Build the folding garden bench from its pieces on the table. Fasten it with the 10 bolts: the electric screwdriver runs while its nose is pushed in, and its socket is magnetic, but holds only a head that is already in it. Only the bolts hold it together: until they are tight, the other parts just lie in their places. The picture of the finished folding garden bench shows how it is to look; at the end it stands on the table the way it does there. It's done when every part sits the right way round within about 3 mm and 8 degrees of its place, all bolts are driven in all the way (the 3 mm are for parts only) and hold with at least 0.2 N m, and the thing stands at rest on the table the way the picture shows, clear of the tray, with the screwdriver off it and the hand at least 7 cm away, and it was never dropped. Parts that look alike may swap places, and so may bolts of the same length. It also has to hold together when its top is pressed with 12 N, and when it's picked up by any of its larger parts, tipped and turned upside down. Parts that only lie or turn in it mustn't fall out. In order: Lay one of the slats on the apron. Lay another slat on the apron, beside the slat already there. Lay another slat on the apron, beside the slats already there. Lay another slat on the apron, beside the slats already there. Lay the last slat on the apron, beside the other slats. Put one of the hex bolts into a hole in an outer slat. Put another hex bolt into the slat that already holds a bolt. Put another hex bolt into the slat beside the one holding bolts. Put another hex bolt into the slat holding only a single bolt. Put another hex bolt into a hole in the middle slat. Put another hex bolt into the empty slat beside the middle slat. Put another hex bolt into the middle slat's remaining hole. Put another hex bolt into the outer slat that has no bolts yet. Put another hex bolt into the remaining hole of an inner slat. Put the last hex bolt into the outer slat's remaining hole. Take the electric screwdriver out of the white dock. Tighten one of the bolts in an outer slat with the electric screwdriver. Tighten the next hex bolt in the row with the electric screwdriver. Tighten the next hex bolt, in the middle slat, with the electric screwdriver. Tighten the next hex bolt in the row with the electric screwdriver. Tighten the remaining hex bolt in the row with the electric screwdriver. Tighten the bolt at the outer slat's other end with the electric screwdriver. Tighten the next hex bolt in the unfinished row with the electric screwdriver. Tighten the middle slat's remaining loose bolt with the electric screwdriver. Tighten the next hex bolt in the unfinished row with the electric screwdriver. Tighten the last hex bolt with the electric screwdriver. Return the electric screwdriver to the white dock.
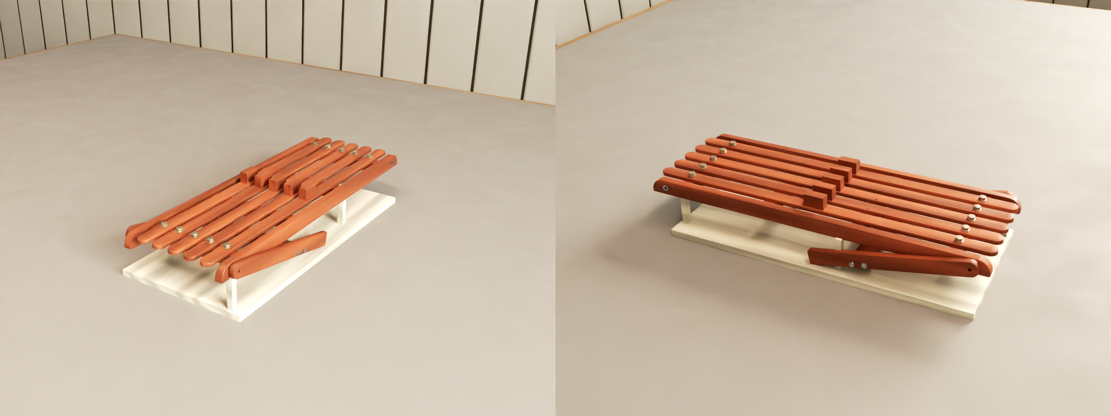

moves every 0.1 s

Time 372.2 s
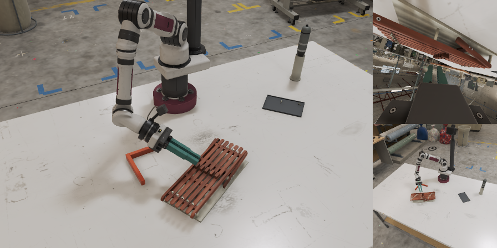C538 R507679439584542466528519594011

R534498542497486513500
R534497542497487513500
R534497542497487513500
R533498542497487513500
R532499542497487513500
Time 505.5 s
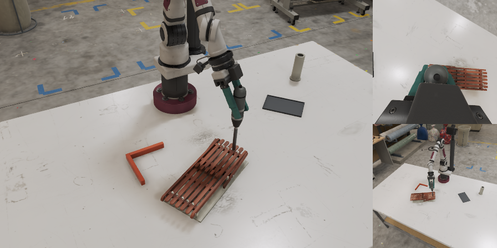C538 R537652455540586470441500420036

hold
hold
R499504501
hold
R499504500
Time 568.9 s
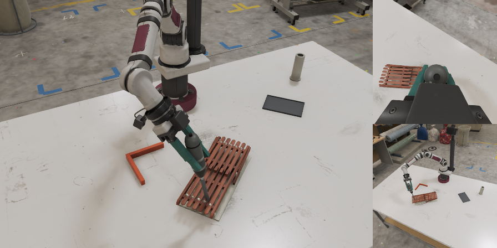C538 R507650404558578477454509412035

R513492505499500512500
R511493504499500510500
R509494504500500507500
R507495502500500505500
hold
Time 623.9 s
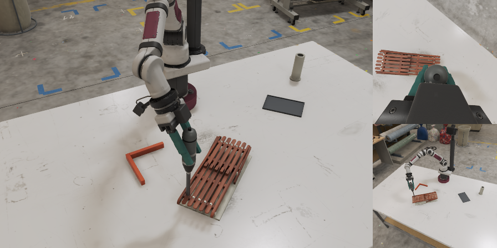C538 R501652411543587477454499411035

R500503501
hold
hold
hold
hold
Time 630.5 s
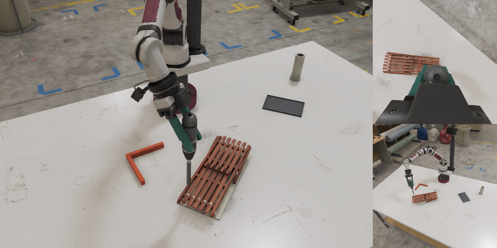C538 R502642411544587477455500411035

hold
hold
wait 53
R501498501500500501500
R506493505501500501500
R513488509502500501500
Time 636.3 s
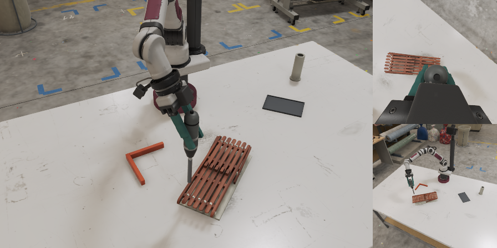C538 R503640412543588478455500411035

R523487516504499502500
R532488523506499503500
R538489527506499503500
R541491530506499503500
R540492532505499504500
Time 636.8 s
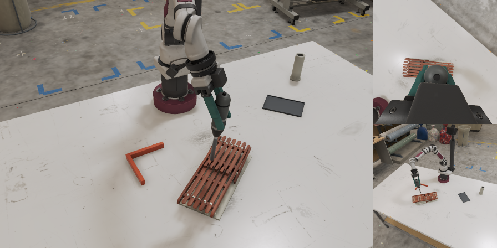C538 R523635425537592487455506411035

R537492533505499504500
R536493534505499504500
R537493535504499504500
R538492537503499504500
R538491537502500504500
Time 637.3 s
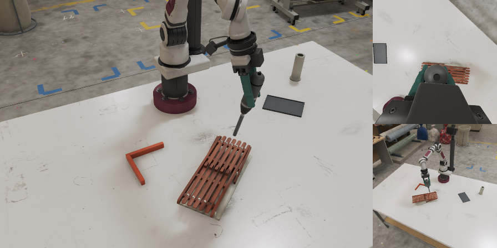C538 R543631444529595493456507411035

R536492537502500504500
R535494537502500503500
R534495538501500503500
R533495538500500503500
R532494539499501503500
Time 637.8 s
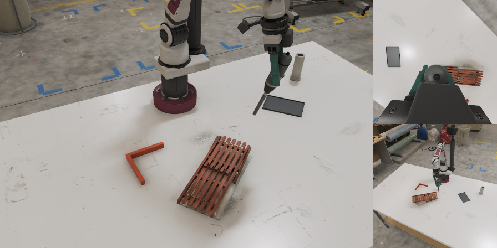C538 R563628463522597493454504411035

R530494539499501503500
R528495539499500502500
R528495540499500501500
R528496542499501501500
R529496543498501501500
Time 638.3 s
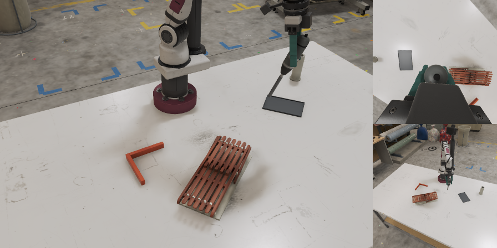C538 R578626485518598489452498412035

R528496544498501501500
R527495545498500500500
R525496545498500499500
R525497545497501499500
R523498545497501498500
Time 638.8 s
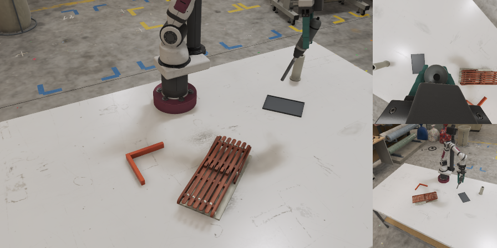C538 R592624506517597483451493413034

R522498545498500497500
R521498545498500497500
R521497547498500497500
R521498548498500496500
R520499548498501495500
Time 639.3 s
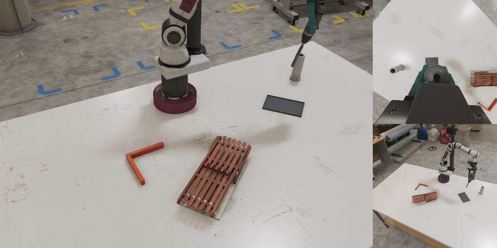C538 R605623534523594477450491414035

R519499548498501495500
R517499548499500494500
R515499549499500494500
R513499550499500493500
R512500550500499493500
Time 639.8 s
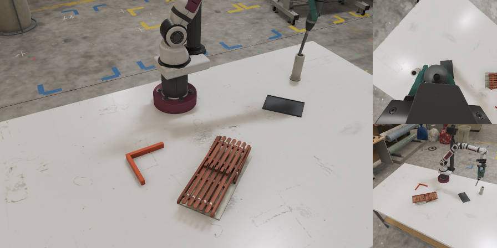C538 R613623557532591473448493415035

R512501550501499493500
R510505548501500493500
R507510541501500493500
R505519526501499495500
R503528512
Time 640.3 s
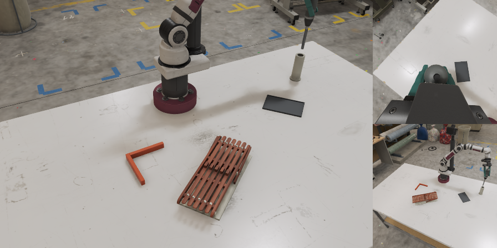C538 R618630580543587474448500415035

R501530504
R500529501
R500530500
R500530500
R500528500
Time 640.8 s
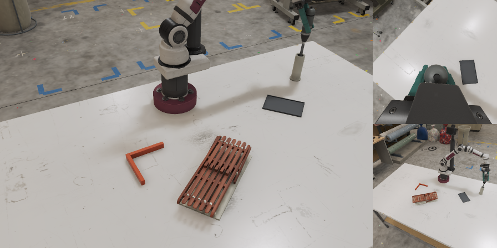C538 R619647580543587474448500415035

R500526500
R500522500
R499518500
R499514500
R499511500
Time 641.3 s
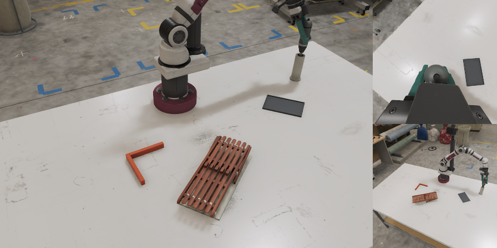C538 R619658580543587474448500414035

hold
R500501500
hold
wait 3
R499502500
R499504501
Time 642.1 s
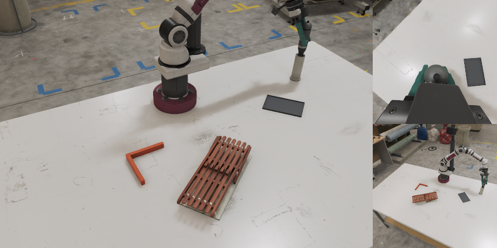C538 R618660580543587475448500414035

R500505501
R500504500
R500503499
R500503500
R499502501
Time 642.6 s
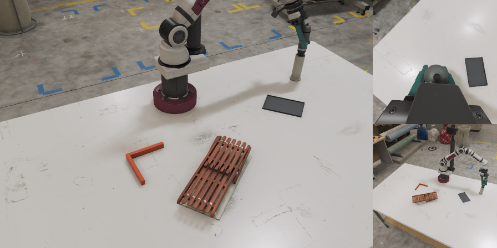C538 R618662580542587475448500414035

R499501501
R500501500
R500501500
R500501500
hold
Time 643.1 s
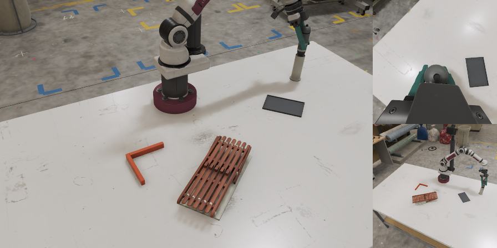C538 R618663581543587475448500414035

R500500500
R500501500
hold
R500499500
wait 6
R500500499500500500537
hold
hold
hold
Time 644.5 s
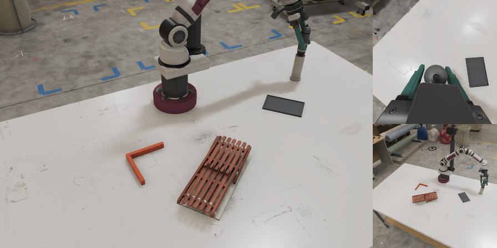C538 R619663580542587475448500414052

hold
hold
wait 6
R496498503
R490495506
R484491510
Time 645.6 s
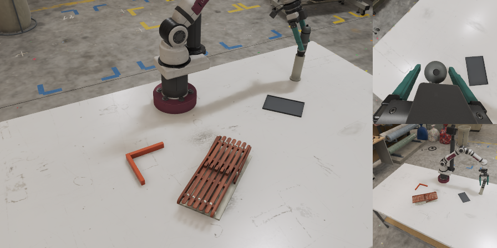C538 R616662582543587475448500414072

R480488513500500500500
R479484513
R481481511
R483482509
R485484507
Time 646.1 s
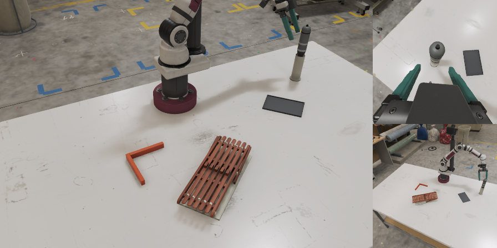C538 R606653588543587475448501414072

R488488506
R492491505
R495495503
R498498501
hold
